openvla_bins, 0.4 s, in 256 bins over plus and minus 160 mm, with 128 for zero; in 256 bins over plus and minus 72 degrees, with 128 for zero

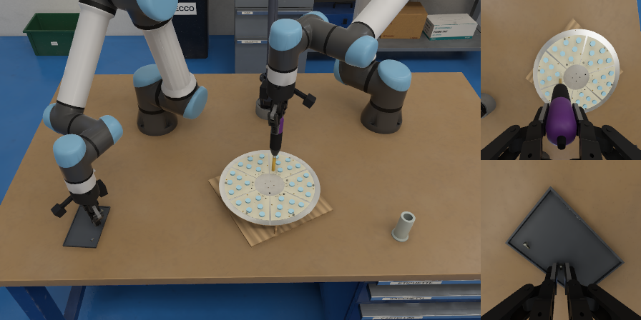R -425 169 1254, -1 71 71, -64 -55 54, 10. L 105 -106 1218, -1 72 70, -35 65 -67, 35. Camera 1034, 0 -71 -70

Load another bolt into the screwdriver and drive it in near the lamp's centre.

128 128 128 128 128 128 30 128 132 132 128 128 128 75
